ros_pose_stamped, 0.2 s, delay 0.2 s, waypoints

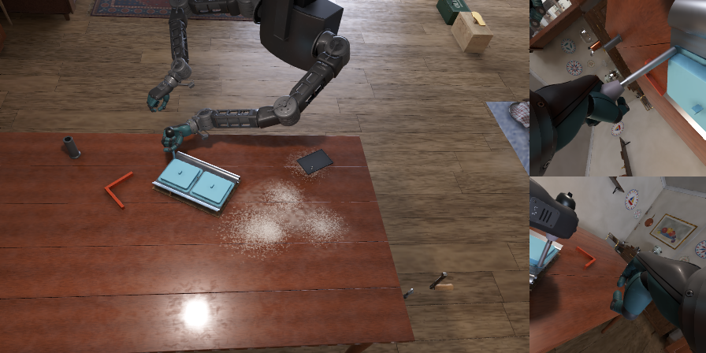R 620 -260 146, 42 0 -91, 91 0 42, 3, tips 17 34 107, 18 60 108, 7 43 74, -10 41 66. L 745 -43 166, 90 43 -6, -43 90 5, 0, tips 36 -62 103, 20 -34 72, 5 -33 71, -9 -30 65. Base. Camera 1326 870 1419, -49 -34 -80, -66 75 8
right_pose: {position: {x: 0.6199, y: -0.2601, z: 0.1462}, orientation: {x: 0.689, y: 0.692, z: 0.152, w: 0.153}}
right_gripper: {position: 0.0026}
right_thumb: {thumb_x: 0.0173, thumb_y: 0.0340, thumb_z: 0.1066}
right_index: {index_x: 0.0181, index_y: 0.0598, index_z: 0.1080}
right_middle: {middle_x: 0.0066, middle_y: 0.0434, middle_z: 0.0741}
right_ring: {ring_x: -0.0099, ring_y: 0.0406, ring_z: 0.0660}
left_pose: {position: {x: 0.7450, y: -0.0435, z: 0.1660}, orientation: {x: -0.142, y: 0.715, z: 0.169, w: 0.663}}
left_gripper: {position: 0.0000}
left_thumb: {thumb_x: 0.0360, thumb_y: -0.0616, thumb_z: 0.1034}
left_index: {index_x: 0.0195, index_y: -0.0343, index_z: 0.0720}
left_middle: {middle_x: 0.0052, middle_y: -0.0333, middle_z: 0.0707}
left_ring: {ring_x: -0.0089, ring_y: -0.0303, ring_z: 0.0654}
base: {forward: 0.0000, left: 0.0000, turn_left: 0.000}

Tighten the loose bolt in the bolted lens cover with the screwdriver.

right_pose: {position: {x: 0.6193, y: -0.2599, z: 0.1456}, orientation: {x: 0.689, y: 0.692, z: 0.152, w: 0.153}}
right_gripper: {position: 0.0024}
right_thumb: {thumb_x: 0.0173, thumb_y: 0.0338, thumb_z: 0.1067}
right_index: {index_x: 0.0177, index_y: 0.0598, index_z: 0.1080}
right_middle: {middle_x: 0.0065, middle_y: 0.0428, middle_z: 0.0739}
right_ring: {ring_x: -0.0099, ring_y: 0.0405, ring_z: 0.0657}
left_pose: {position: {x: 0.7441, y: -0.0438, z: 0.1617}, orientation: {x: -0.145, y: 0.713, z: 0.171, w: 0.664}}
left_thumb: {thumb_x: 0.0345, thumb_y: -0.0640, thumb_z: 0.1022}
left_index: {index_x: 0.0215, index_y: -0.0442, index_z: 0.0581}
left_middle: {middle_x: 0.0055, middle_y: -0.0447, middle_z: 0.0606}
left_ring: {ring_x: -0.0099, ring_y: -0.0403, ring_z: 0.0524}
